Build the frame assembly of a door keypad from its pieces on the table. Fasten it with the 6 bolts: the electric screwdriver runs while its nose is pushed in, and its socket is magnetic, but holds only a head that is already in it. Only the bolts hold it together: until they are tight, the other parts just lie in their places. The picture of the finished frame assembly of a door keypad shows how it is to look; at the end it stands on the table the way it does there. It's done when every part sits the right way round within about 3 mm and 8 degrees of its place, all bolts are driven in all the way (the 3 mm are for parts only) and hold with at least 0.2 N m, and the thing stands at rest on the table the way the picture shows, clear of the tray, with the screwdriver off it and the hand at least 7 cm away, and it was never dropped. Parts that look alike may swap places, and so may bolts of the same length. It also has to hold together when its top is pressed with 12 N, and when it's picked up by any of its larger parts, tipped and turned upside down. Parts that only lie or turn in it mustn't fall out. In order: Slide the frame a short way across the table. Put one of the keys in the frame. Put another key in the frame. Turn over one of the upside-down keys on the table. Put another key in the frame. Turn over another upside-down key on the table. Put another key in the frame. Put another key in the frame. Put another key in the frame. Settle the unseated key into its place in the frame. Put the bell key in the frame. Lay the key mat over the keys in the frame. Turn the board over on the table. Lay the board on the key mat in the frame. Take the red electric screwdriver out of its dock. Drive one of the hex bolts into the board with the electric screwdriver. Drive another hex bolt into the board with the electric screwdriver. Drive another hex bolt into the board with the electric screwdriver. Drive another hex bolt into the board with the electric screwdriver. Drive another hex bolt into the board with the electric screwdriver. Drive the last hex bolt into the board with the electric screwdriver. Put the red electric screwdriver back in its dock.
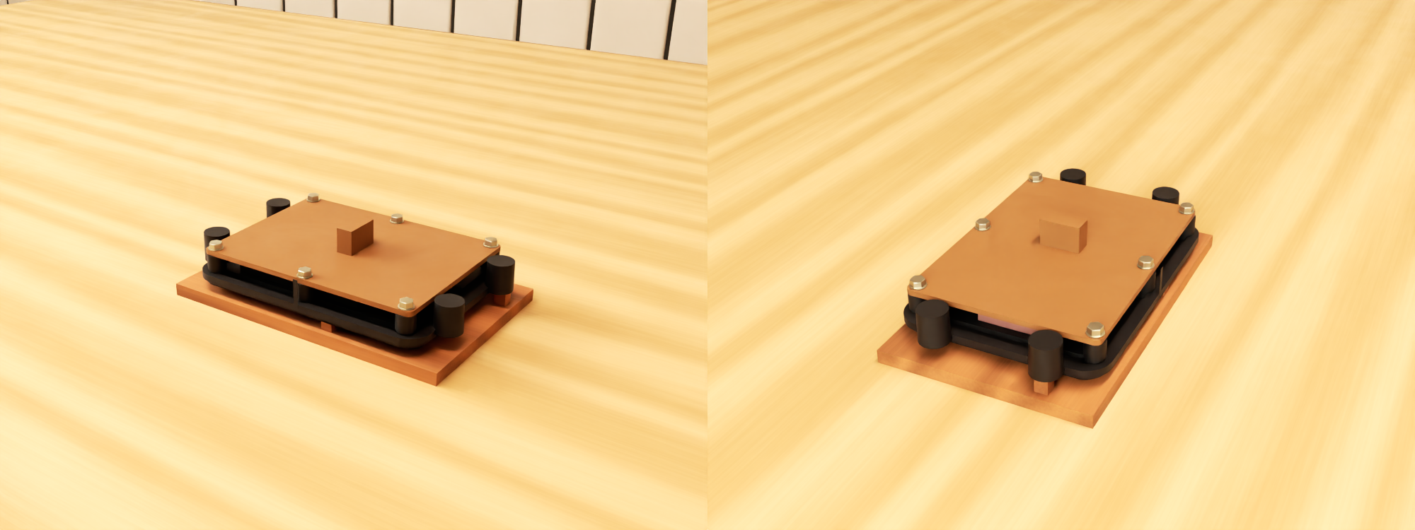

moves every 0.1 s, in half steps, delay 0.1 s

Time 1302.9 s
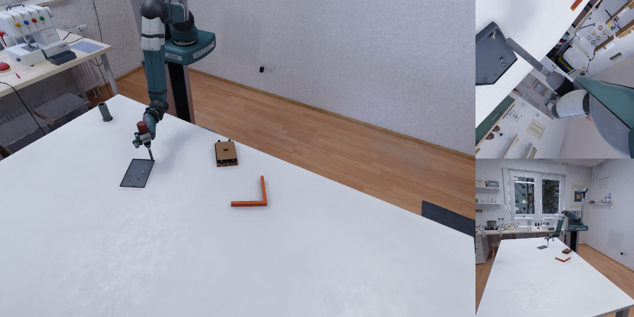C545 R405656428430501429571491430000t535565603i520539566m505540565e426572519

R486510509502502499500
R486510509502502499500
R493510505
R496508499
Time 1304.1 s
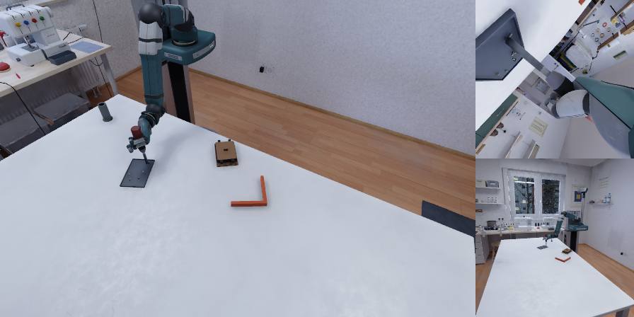C545 R400659424428501431569491428000t535564603i520539566m506539565e423576518

R499494498m500508493
R500490500i501509492
R501486502
R504486501
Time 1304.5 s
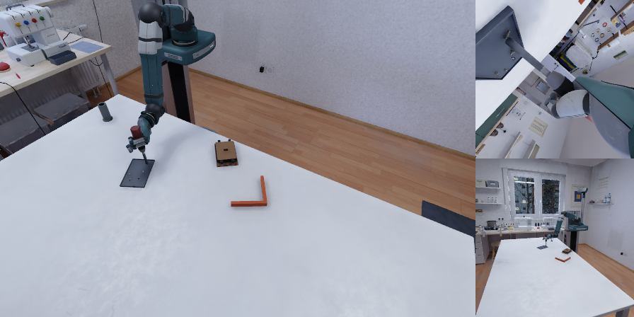C545 R400659424428501431569492428000t535564603i520539566m506539565e423576518

R508490499
R511494500501498497500
R511496500
R508498499
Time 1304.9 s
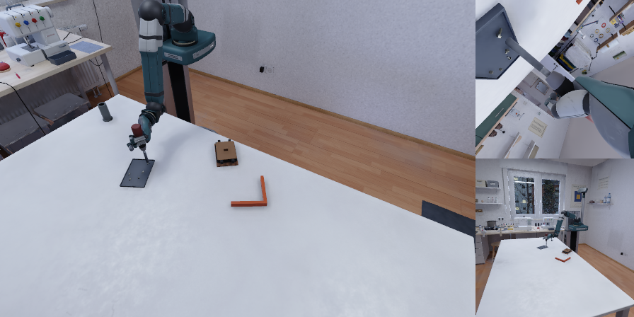C545 R401657424428502430569491428000t535564603i520539566m505539565e424574518

R504500501500500500500
hold
hold
R500498500
